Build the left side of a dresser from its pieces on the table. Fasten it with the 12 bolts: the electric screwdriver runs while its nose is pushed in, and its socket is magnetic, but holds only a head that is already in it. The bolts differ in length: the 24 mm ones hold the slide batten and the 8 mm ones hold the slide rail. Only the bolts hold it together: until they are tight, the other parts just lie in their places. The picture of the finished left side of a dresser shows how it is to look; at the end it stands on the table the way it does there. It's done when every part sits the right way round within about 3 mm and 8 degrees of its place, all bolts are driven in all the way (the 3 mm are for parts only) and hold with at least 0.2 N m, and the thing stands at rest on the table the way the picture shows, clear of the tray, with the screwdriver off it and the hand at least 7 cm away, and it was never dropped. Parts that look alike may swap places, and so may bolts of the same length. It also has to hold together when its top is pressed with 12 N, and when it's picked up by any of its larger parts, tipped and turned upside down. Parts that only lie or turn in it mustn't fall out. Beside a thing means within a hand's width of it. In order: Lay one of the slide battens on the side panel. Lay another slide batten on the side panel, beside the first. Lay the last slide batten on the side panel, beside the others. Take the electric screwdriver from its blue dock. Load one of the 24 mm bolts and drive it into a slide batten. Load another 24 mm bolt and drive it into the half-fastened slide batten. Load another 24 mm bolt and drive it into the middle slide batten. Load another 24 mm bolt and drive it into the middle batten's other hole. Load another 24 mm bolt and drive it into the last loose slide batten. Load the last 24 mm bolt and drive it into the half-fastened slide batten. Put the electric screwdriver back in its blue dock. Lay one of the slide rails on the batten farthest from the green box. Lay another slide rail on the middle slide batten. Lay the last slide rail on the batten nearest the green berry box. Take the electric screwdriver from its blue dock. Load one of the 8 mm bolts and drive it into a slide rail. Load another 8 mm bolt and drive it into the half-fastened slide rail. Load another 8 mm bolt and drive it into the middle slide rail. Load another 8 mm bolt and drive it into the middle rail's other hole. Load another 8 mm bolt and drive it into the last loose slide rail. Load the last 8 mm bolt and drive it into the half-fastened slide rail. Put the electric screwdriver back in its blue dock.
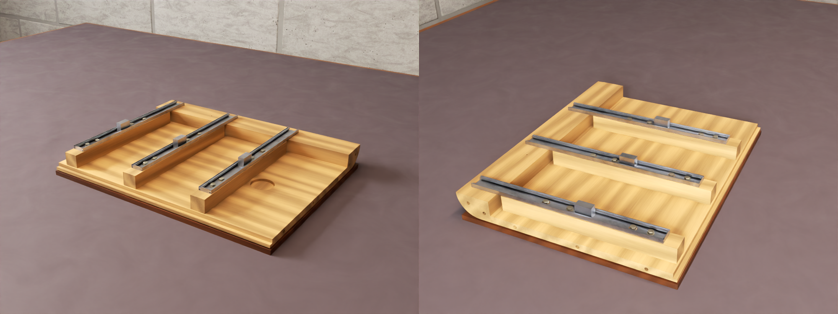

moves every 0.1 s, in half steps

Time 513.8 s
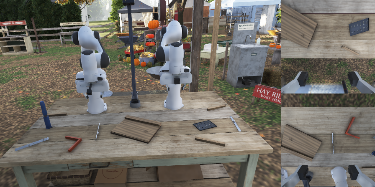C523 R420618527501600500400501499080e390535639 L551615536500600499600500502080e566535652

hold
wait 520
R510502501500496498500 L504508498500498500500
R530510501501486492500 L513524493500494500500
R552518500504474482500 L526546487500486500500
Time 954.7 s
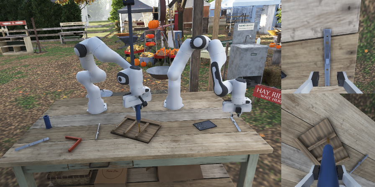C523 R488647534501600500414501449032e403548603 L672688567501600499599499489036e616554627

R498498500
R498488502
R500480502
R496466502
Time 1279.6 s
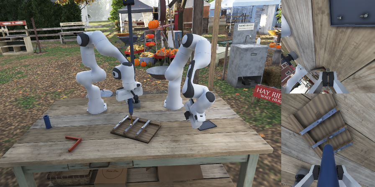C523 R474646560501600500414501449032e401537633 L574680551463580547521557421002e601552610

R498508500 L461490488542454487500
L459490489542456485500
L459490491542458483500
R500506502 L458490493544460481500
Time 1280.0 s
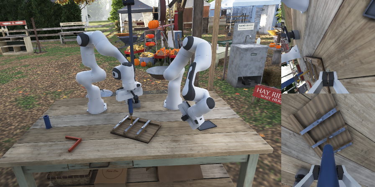C523 R474647560501600500414501449032e401537633 L566678549454568557551573454002e600556603

L458490493544460481500
L456490495547462479500e501522474
R500508500 L454488499547464479500
L453490503547466477500
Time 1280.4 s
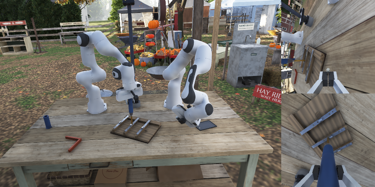C523 R474647560501600500414501449032e401537633 L557676548448556564568573492002e600560597

L453490505549468475500
R498508502 L453490507551470476500
L452490511551472476500
L450490514551474474500
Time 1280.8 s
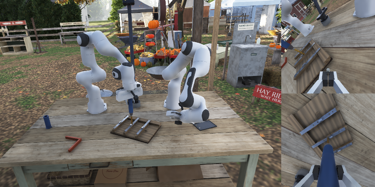C523 R474647560501600500414501449032e401537633 L547674550441542569578553534002e597563592

R500502500 L446490516551478474500
R500496500 L444490518553480474500
R500494500 L441490522551484474500
L441490522547486475500
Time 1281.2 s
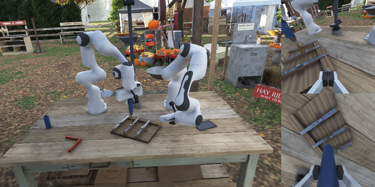C523 R474646560501600500414501449032e400537634 L534671554437525574578513561002e593566588

R500500500 L446490518536490482500
R500504500 L458492513519494492500
R500506500 L473494509506498499500e500500498
R500508502 L489498505
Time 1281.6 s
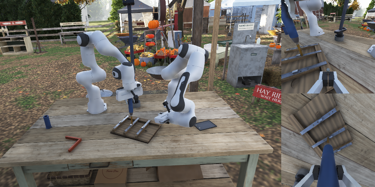C523 R474646560501600500414501449032e401537633 L526670557436519575576500565002e590567586

R500508502
R500508502 L500500500500500500500
R500508500
hold
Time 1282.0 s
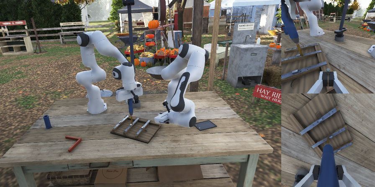C523 R474647560501600500414501449032e401537633 L526670557436519574576500565002e590567586

R498508500
hold
hold
hold
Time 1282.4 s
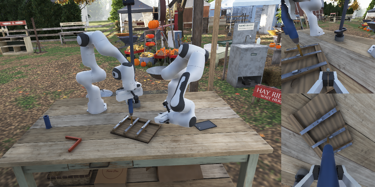C523 R474647560501600501414501449032e401537633 L526670557436519574576500565002e590567586

hold
hold
hold
hold
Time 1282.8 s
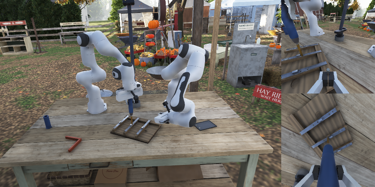C523 R474647560501600501414501449032e401537633 L526670557436519574576500565002e590567586

hold
hold
hold
hold
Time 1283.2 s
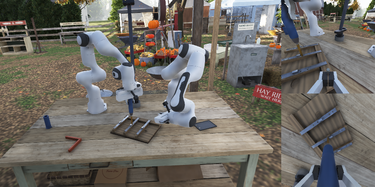C523 R474647560501600501414501449032e401537633 L526670557436519574576500565002e590567586

hold
R500502502
R500494502
R498486502
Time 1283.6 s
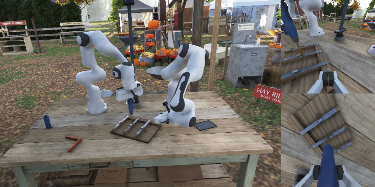C523 R474646560501600500414501449032e400537634 L526670557436519574576500565002e590567586

R498478500
R504458498
R516438498
R534428498
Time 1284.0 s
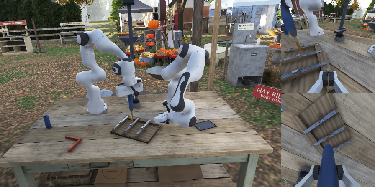C523 R476637560501600501414501449032e399536637 L526670557436519574576500565002e590567586

R557430498
R575440496
R585450492
R592456490
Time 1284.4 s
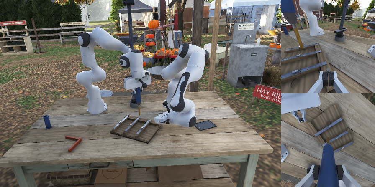C523 R492625559500600501414501449032e402537633 L526670557436519574576500565002e590567586

R593460492
R593460492
R591458492
R589462492
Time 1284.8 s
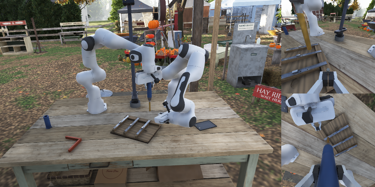C523 R511616558500600501414500449032e410542621 L526670557436519574576500565002e590567586

R587470494
R575488496
R553510496
R528524497
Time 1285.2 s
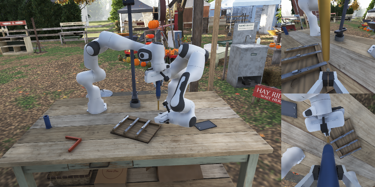C523 R525615557500600501414501449032e419549613 L526670557436519575576500565002e590567586

R510526499
R502518500
R498510500
R498504500
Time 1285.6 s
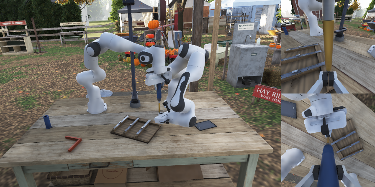C523 R526619557501600501414501449032e420550611 L526670557436519574576500565002e590567586

R500502500
R500502500
R500502500
R500500500
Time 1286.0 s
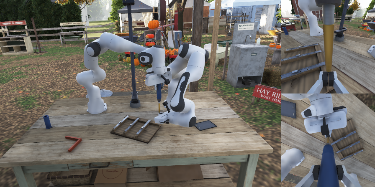C523 R526620557501600501414501449032e420550611 L526670557436519574576500565002e590567586

R500500500
L500498500
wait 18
R498502500
R498502498
R498502496
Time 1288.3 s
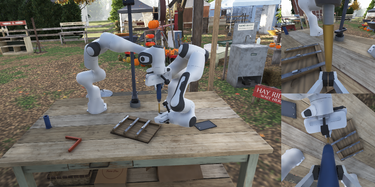C523 R526620557501600501414501449032e420550611 L526670557436519574576500565002e590567586

R500504496
R500498500
R500500502 L500500500
hold
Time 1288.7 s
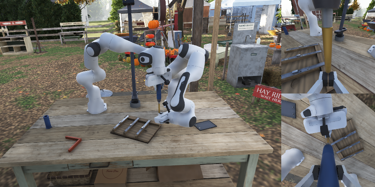C523 R526620556501600501414501449032e420550611 L526669557436519574576500565002e590567586

R500500502
hold
hold
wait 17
R500502500
